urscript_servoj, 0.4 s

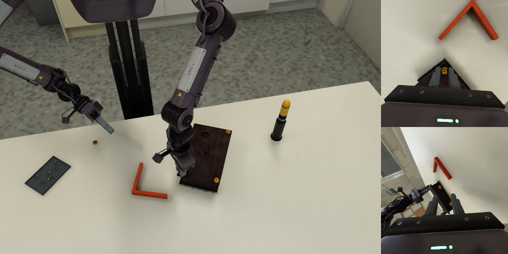R joints 35 54 -124 103 47 -6 -25, 315 -108 125, 63 61 -49, -57 -8 -82, 32. L joints 77 13 -127 60 -47 6 -106, 530 123 96, 2 -2 -100, -94 -33 -1, 19. Torso joints 904. Base. Camera 1161 30 1100, -63 13 -77, 21 98 -1
servoj([0.6111, 0.9483, -2.1573, 1.8027, 0.8283, -0.1085, -0.4438]) # right
rq_move(181) # right
servoj([1.3401, 0.2184, -2.2199, 1.0517, -0.8245, 0.1114, -1.8505]) # left
rq_move(211) # left
set_torso([0.904])
set_base([0.000, 0.000, 0.0000])

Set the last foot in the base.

servoj([0.5675, 0.9811, -2.1572, 1.8285, 0.8483, -0.2170, -1.0808]) # right
servoj([1.3401, 0.2181, -2.2198, 1.0495, -0.8243, 0.1132, -1.8513]) # left
rq_move(254) # left
set_base([0.000, 0.000, -0.0002])
